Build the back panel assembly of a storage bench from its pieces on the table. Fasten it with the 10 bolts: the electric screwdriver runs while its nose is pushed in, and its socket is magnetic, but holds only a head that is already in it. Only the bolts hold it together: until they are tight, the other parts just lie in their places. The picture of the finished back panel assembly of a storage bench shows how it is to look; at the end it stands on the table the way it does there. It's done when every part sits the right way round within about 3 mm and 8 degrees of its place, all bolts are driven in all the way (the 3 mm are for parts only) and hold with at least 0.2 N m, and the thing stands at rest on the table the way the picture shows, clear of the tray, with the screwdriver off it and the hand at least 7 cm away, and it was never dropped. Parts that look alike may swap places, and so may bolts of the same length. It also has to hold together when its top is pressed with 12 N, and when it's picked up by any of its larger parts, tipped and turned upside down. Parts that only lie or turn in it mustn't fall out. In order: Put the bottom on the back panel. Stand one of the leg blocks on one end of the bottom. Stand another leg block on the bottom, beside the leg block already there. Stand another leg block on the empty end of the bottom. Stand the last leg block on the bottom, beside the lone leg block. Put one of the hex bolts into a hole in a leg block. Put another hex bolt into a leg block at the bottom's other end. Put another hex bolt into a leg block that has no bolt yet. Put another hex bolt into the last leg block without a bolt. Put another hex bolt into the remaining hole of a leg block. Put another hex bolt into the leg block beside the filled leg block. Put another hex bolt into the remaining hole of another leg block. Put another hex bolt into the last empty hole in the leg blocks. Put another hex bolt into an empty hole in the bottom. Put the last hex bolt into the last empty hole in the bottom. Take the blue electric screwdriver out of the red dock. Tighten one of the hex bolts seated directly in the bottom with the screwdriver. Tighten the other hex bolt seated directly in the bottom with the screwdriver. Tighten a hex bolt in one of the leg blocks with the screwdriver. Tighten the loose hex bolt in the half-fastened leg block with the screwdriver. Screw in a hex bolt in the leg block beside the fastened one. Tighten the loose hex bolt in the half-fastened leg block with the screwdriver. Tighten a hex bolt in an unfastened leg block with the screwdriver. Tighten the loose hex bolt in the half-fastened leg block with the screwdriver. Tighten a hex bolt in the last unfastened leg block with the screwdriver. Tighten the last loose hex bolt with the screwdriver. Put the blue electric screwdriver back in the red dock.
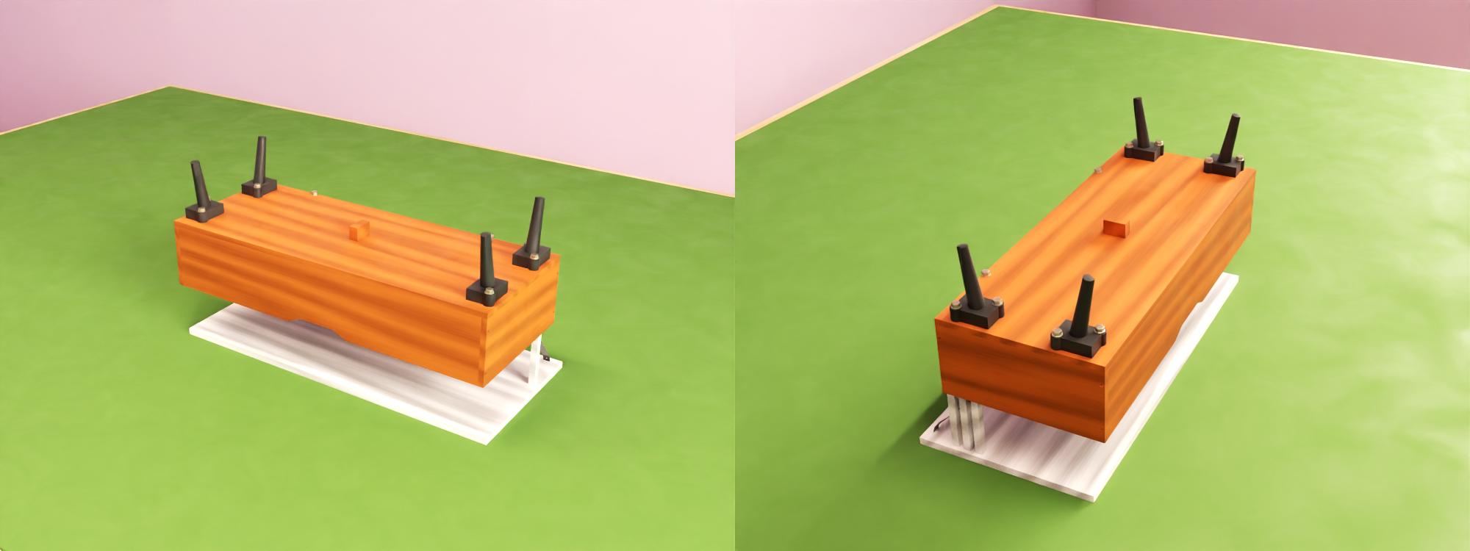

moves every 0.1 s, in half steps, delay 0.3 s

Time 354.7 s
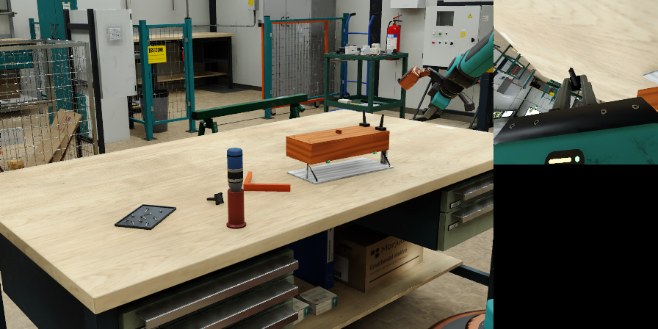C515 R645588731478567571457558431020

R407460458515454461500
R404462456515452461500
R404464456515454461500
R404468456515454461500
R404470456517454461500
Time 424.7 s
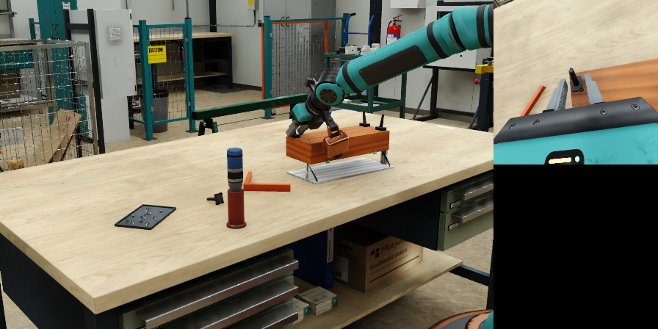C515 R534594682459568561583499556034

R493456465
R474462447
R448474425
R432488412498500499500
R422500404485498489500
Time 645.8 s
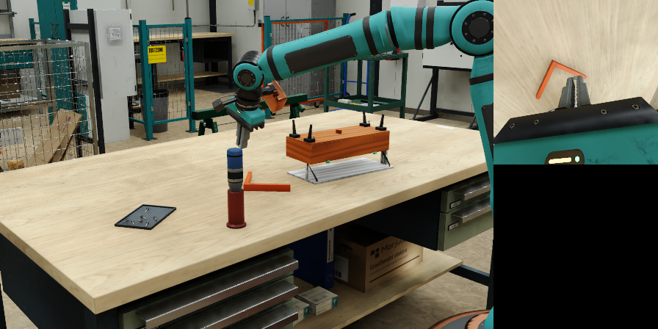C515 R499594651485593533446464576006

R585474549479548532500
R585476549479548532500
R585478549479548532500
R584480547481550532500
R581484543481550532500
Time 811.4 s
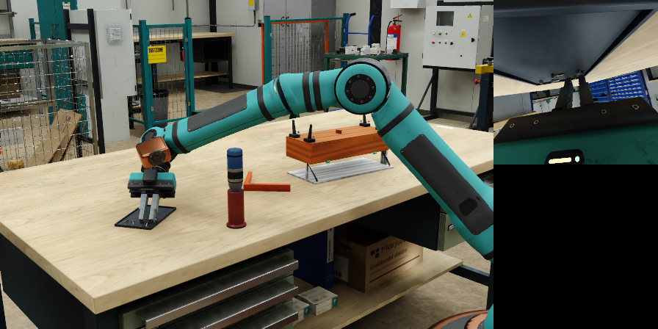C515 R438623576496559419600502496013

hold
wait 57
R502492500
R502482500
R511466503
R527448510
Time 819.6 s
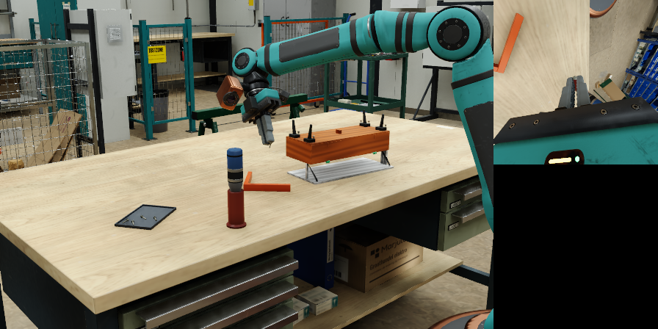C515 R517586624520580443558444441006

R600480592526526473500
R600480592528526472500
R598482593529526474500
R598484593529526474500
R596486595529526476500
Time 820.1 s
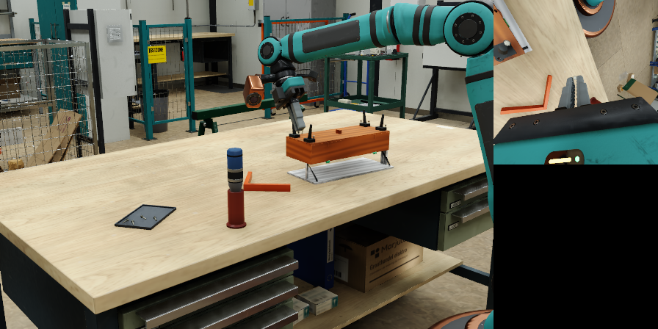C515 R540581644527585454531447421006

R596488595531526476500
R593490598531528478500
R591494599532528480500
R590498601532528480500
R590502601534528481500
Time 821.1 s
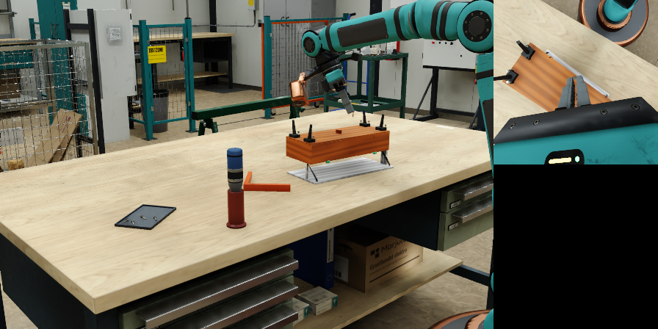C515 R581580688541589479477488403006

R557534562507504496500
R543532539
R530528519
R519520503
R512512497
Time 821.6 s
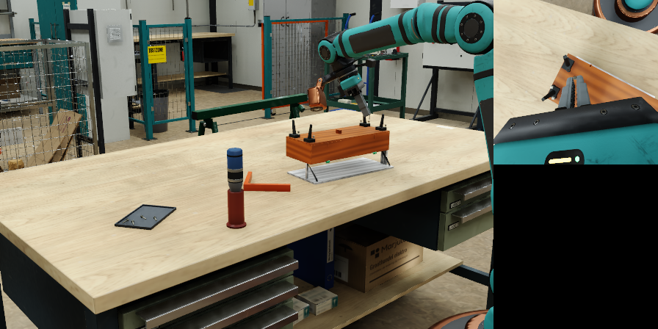C515 R595587705544588485469499405006

R507506496
hold
hold
hold
hold
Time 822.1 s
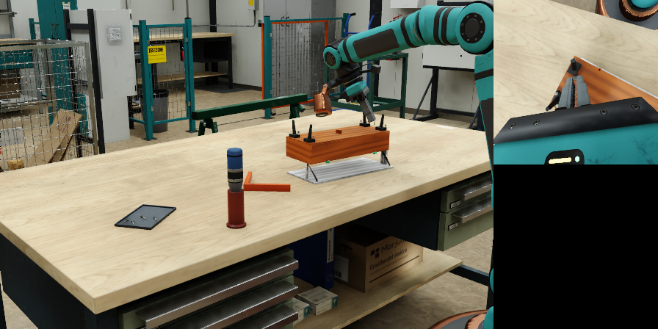C515 R598590705544588485469499405006

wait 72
R501498498
R505500497
R508500498498500499500
R510500498
R510500498
R507500496
R503500497
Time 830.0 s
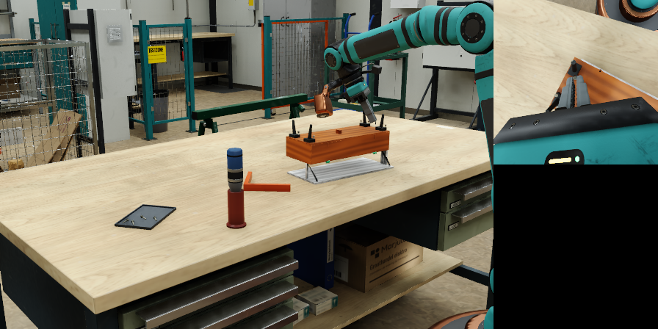C515 R599591705545588484469498405006

hold
R500502498
hold
R501500498
R500500500
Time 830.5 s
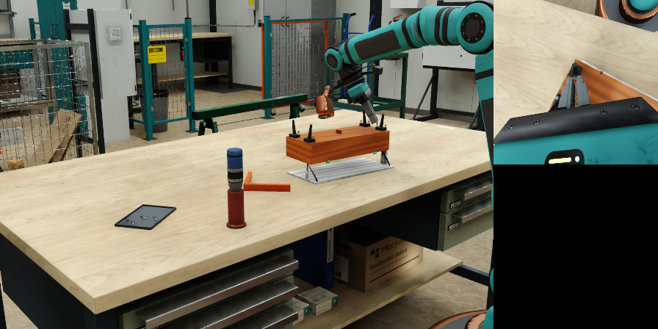C515 R600591705545588484469498405006

hold
R500498498
hold
R501498496
R503498497
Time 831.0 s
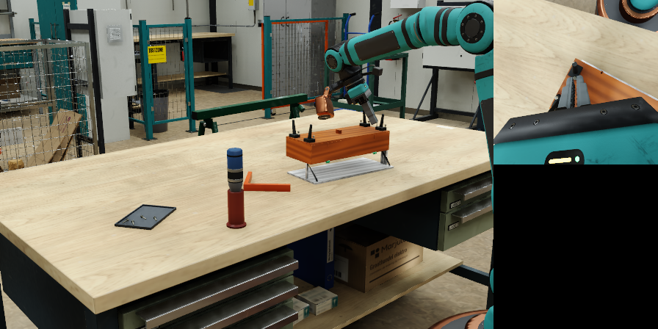C515 R600592705545588484469498405006

R502498500
R502498500
hold
hold
R500498498
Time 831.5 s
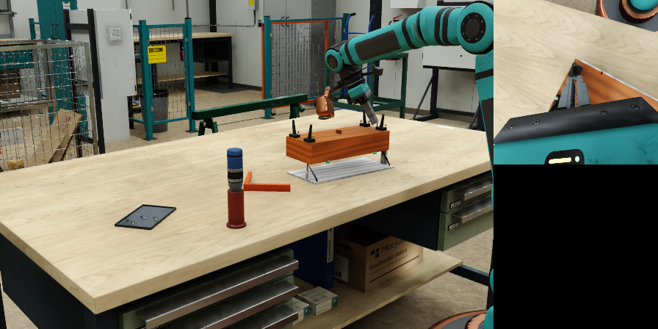C515 R600592705545588484469498405006

R500500498
hold
hold
hold
hold
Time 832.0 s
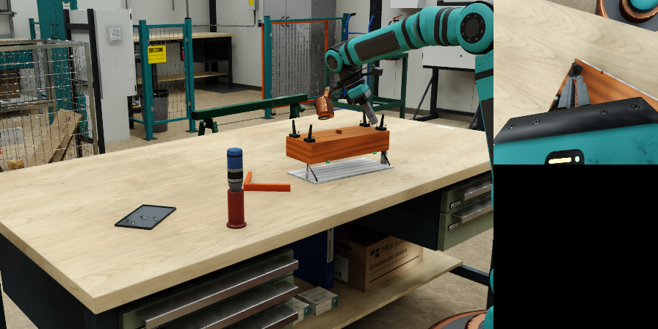C515 R600592705545588484469498405006

hold
hold
hold
hold
hold
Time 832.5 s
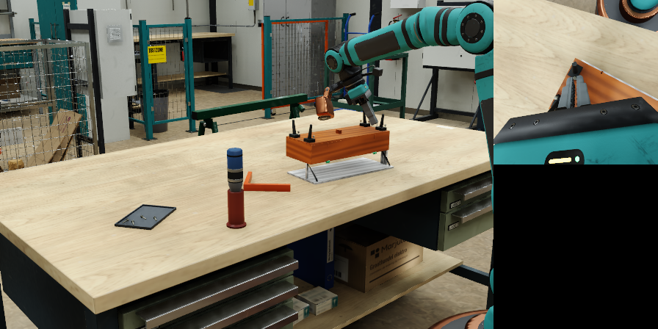C515 R600592705545588484469498405006

hold
hold
R501498498
R501500498
R501502498
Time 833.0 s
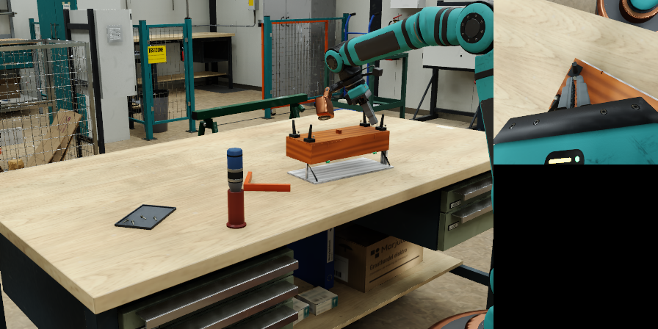C515 R600592705545588484469498405006

R500504498
R500506498
R500506498
R501504498
R501502498500500500514
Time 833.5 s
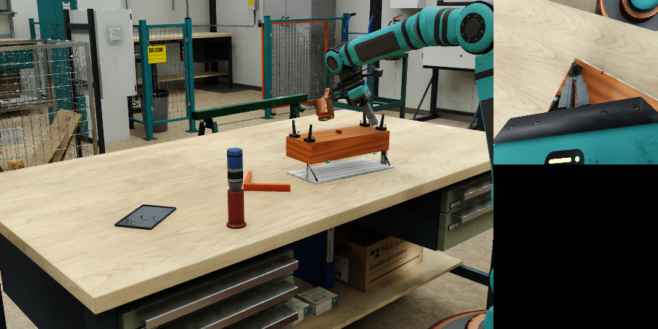C515 R600593705545588484469498405006

R501500498500500500505
hold
hold
hold
hold
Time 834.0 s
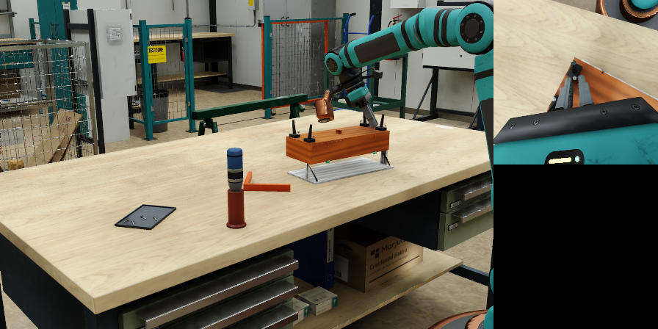C515 R600595705545588484469498405011

hold
hold
hold
hold
hold
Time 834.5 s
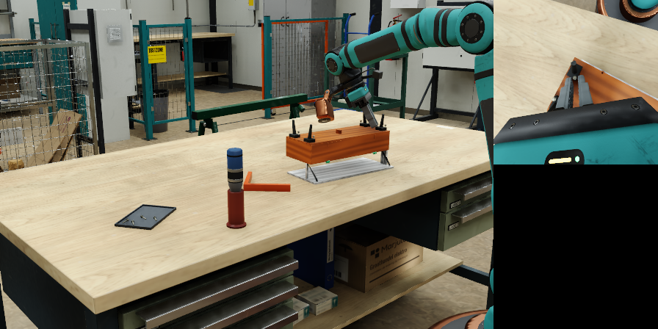C515 R600595705545588484469498405011

hold
hold
hold
hold
hold
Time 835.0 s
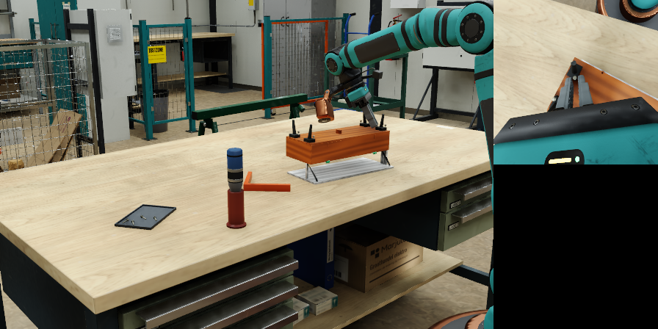C515 R600595705545588484469498405011

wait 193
R500496498
R498488500
R492478500
R483464496
R470452489
R449446472498498500500
R427450455492492502500
R410458438483482506500
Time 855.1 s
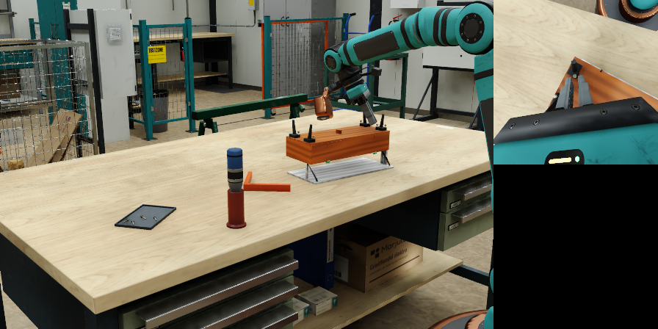C515 R598590705545588484469498405011

R402466430475472508500
R400472424468464512500
R398478423463458516500
R398482423462456522500
R398488423465456525500
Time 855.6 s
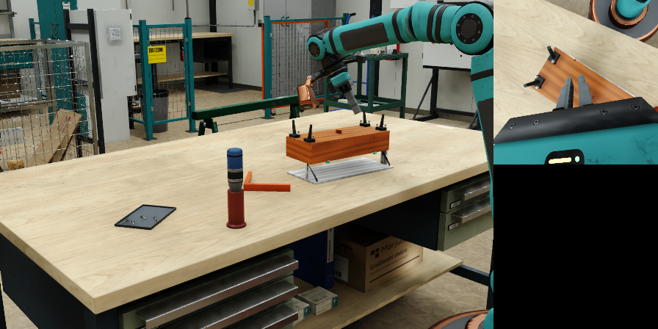C515 R580581693544588481482487402011

R398490423468456527500
R398494423470456528500
R396498423470458528500
R397500421470458528505
R397502421470458528500
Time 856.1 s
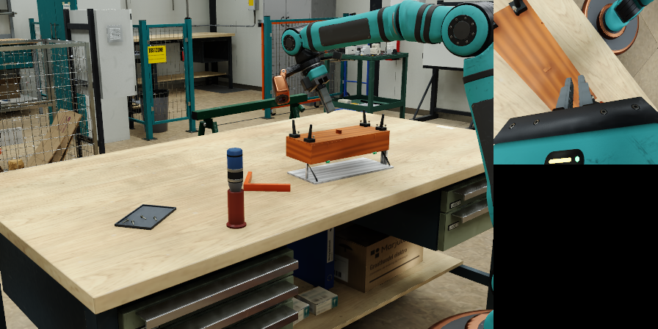C515 R554577674537588472524461411011

R399502420471458530500
R399506420471460530497
R397508421471460530500
R398510423471460530500
R398512423470458528500
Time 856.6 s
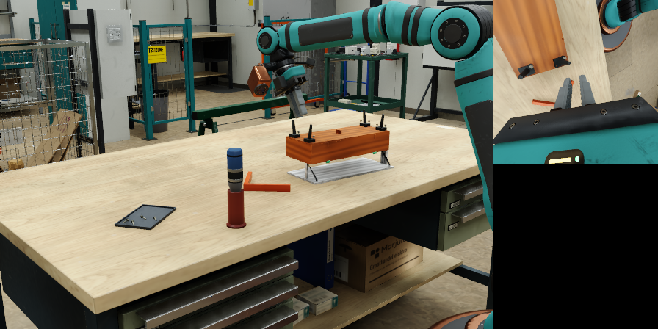C515 R533578658529589464557454432016

R400514422470460528500
R402514422469460531500
R404516421469460531500
R402518422469460533500
R401522420471460530500
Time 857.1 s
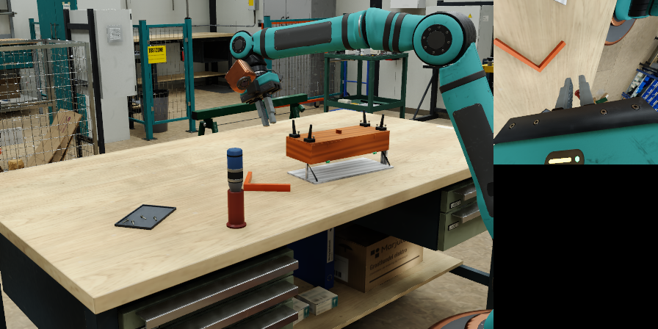C515 R510580641523585453584458465013

R402522422471462532500
R404524423471462532500
R404524423472462534500
R404526423473464532500
R404526423476468529500
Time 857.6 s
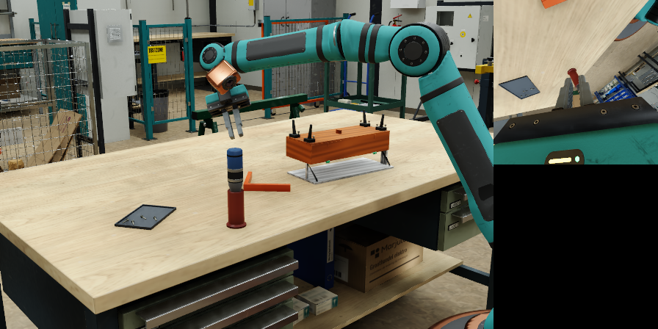C515 R487585623520579442597476502013

R407530425481476521500
R407532427487486514500
R407536427493494506500
R408538429497498503500
R410542428
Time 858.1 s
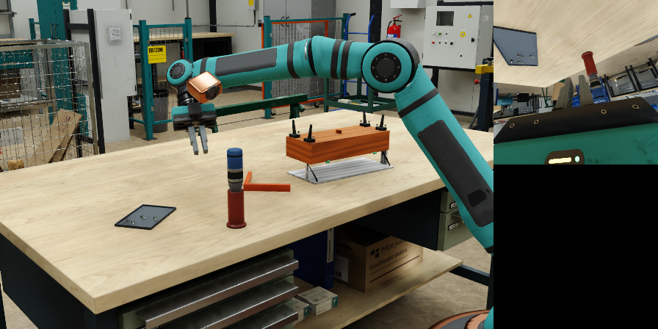C515 R465591606520572433596500529013

R412544429
R417548432
R422552435
R432554445
R445552454
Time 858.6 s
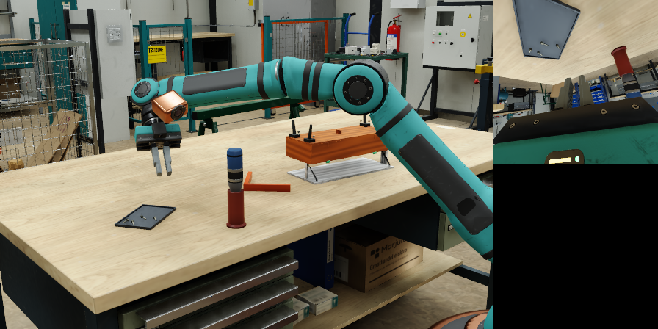C515 R444601590521571432595502531013

R465546470
R481538482
R494526491
R499514496
hold
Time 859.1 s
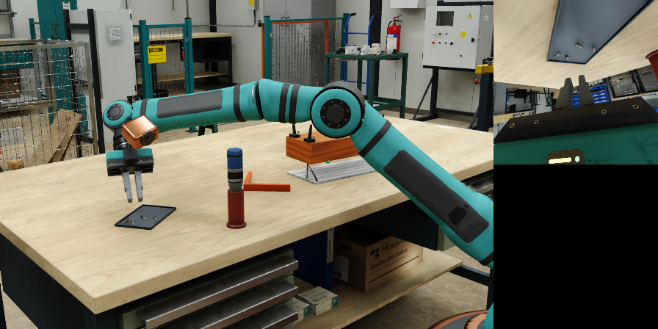C515 R431613579521570432595502531013

R502500500
hold
hold
hold
hold
hold
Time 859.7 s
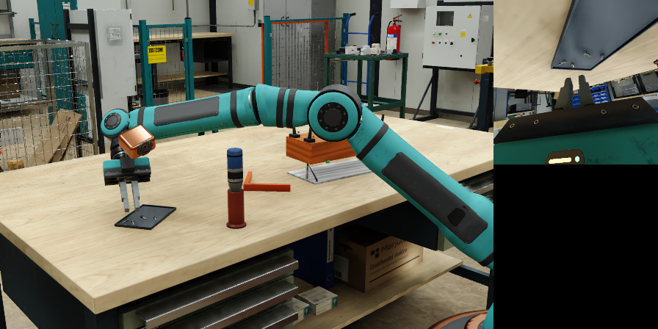C515 R430616578520570432595502531013

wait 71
R502502500
R502508501
R502518501502500500500
R502524501
R502522500
R502516500
R502508500
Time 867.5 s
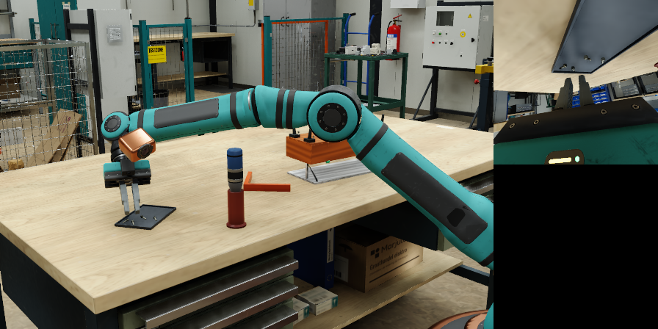C515 R430620579520571432595502531013

R502504500
R502502500
hold
R502500500
hold
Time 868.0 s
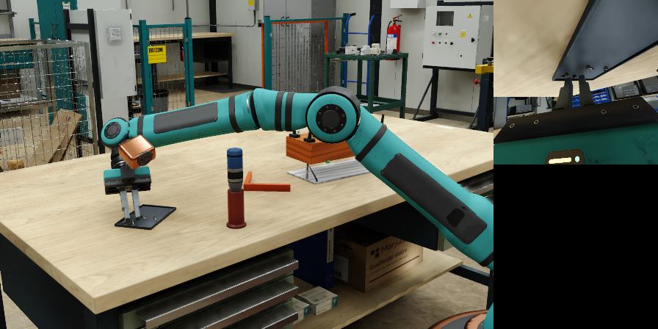C515 R430623579521571432595502531013

hold
R502498500500500500487
hold
hold
hold
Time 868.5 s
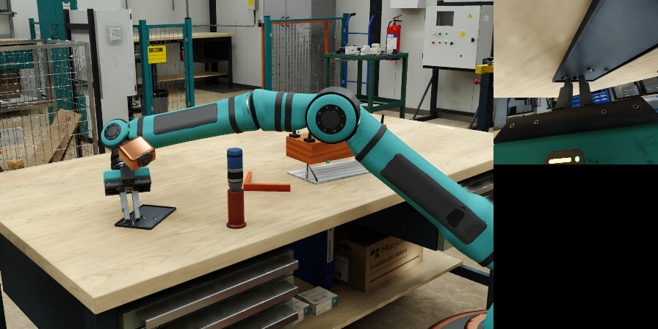C515 R430623579521571432595502531007

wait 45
R504490499
R504482501
R511466510
R520452522
R537444542506504492500
R555442560513510484500
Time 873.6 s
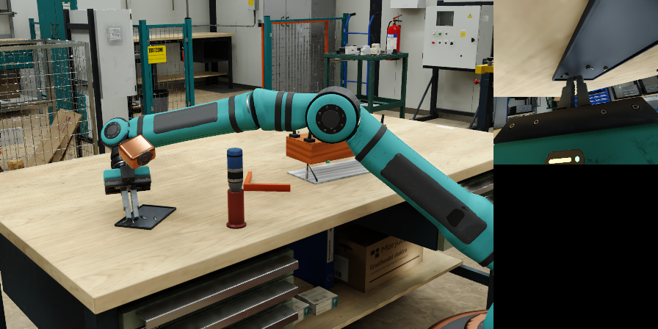C515 R430621579521571433595502531006

R569444577522518474500
R575448586530524465500
R578452588536528464500
R578456588539532465500
R583458590540534471500
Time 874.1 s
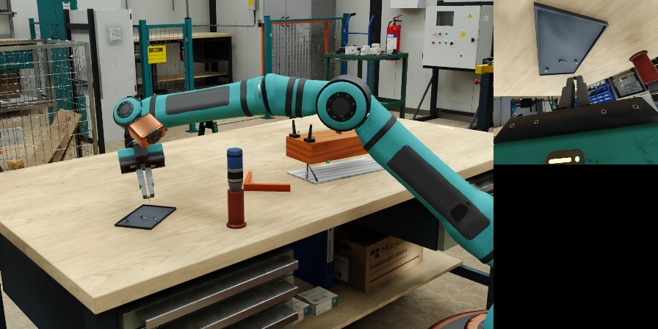C515 R442609593524575438597485520006

R583458592543534473500
R584462594543534475500
R584462594544534477500
R584466594544534477500
R586464594544534479500
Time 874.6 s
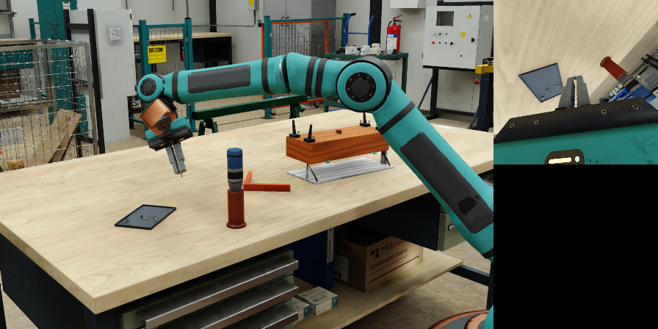C515 R460601614530585456591461486006

R585468592544534479500
R585468592544534479500
R588470593544534479500
R588472593544532479500
R588472595545534480500
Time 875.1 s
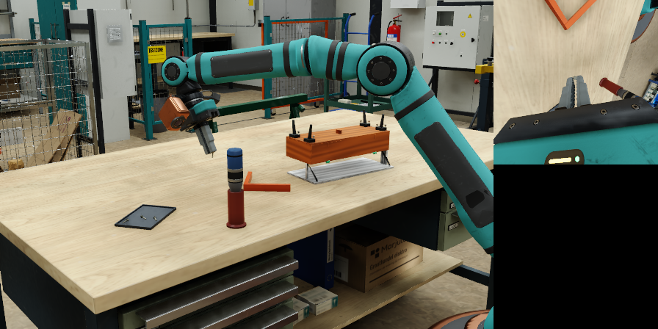C515 R478594635536590476574457449006

R588474593545534480500
R588476595546534480500
R590480595546534480500
R590482595546536480500
R593484592547536482500
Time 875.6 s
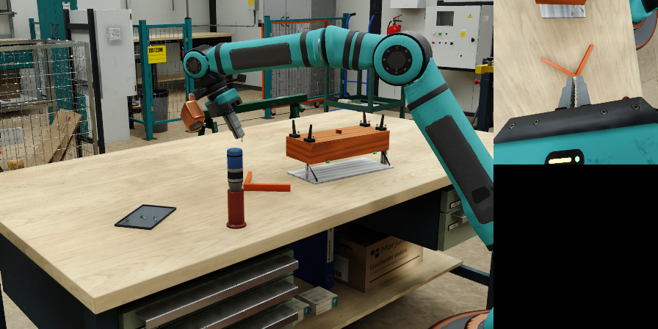C515 R500589658548588497547471416006

R590488587542530485500
R586494577535522491500
R576502563522512497500
R563508546512506499500
R547514529
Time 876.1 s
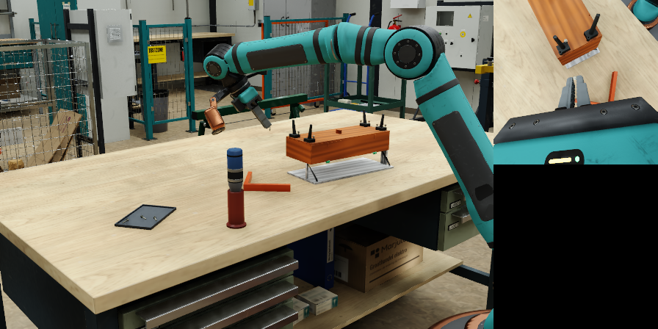C515 R518587677558581509523494403006

R531516515
R520514505
R513508501
R508504500
hold
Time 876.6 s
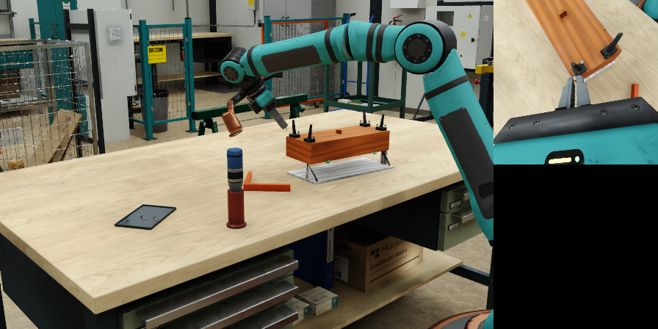C515 R528590683559580512520499402006

hold
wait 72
R506498499
R508498498
R510498499
R510498499
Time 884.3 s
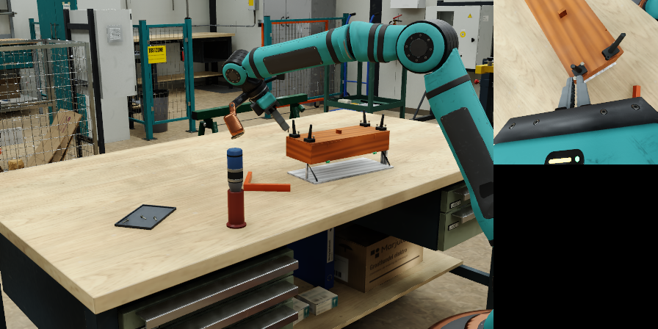C515 R528591683559580512520499402006

R510500499
R508502498
hold
R502500500
R502500500
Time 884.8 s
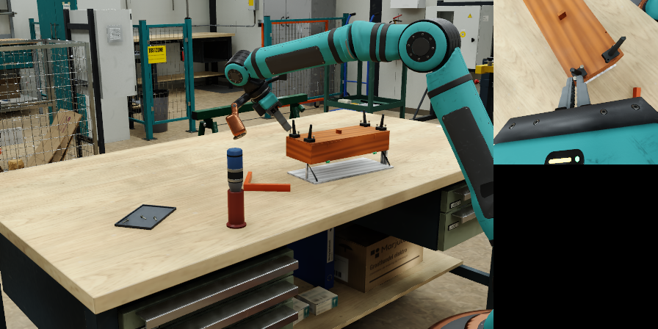C515 R530591683559580512520499402006

hold
R502500500
hold
hold
hold
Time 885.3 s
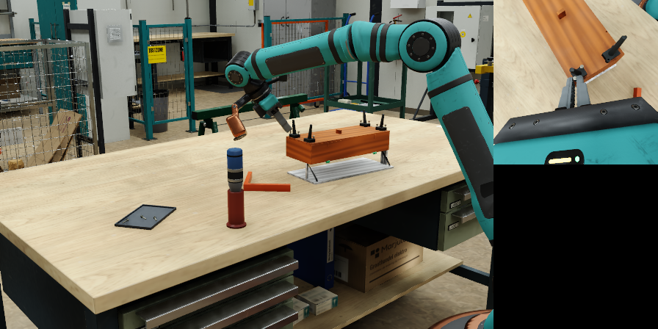C515 R530592683559580512520499402006

hold
R504498499
hold
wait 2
R502498500
hold
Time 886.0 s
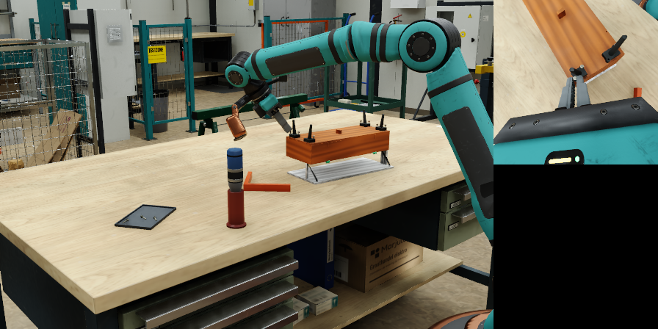C515 R530592683559580512520499402006

hold
R502498500
hold
hold
hold
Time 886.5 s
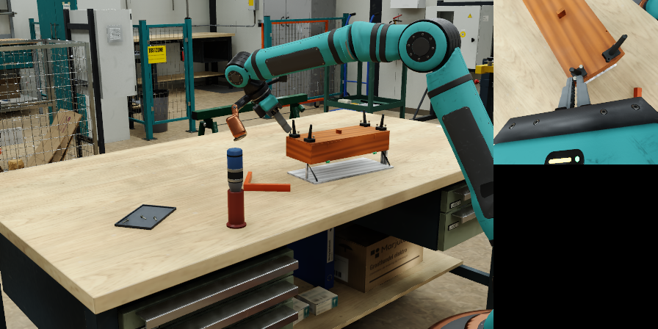C515 R530592683559580512520499402006

hold
hold
hold
hold
hold
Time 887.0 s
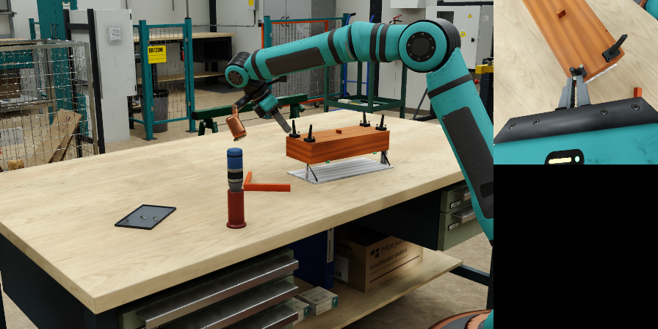C515 R530592683559580512520499402006

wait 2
R502498500
R502500500
R502502500
R504504499
R504506499
hold
R502504500
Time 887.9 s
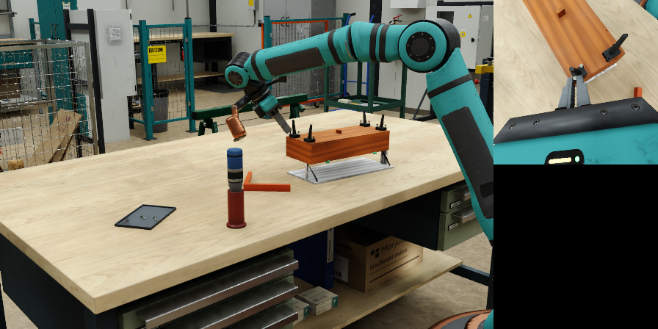C515 R530593683559580512520499402006

R502502500500500500515
R502500500500500500505
hold
hold
hold
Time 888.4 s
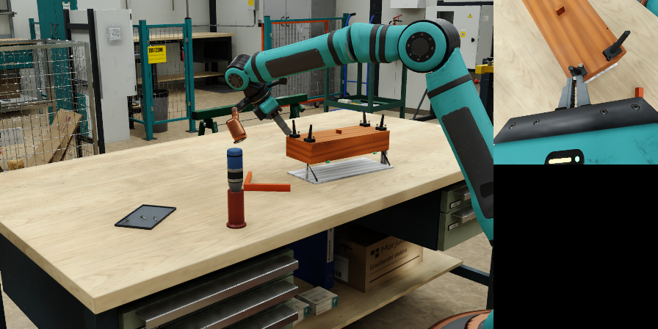C515 R530594683559580512520499402021

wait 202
R500492500
R496482499
R486474495499500502500
R477470489495496503500
R457480476488492509500
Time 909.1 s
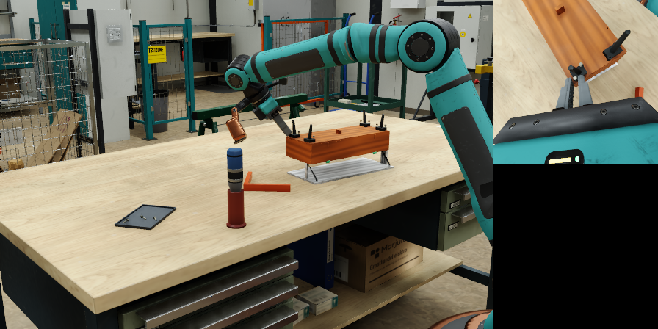C515 R530594683559580512520499402011

R434496459481486515500
R415512443475482523500
R404524431472478528500
R400530424471476530500
R399534418471476530500
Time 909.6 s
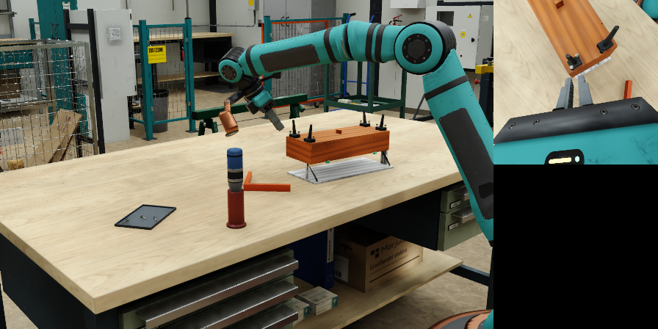C515 R520591678553584508527492404011

R400534414471478530500
R401532412471478532503
R403530409471480532500
R404528407471480532496
R404526405473482532500
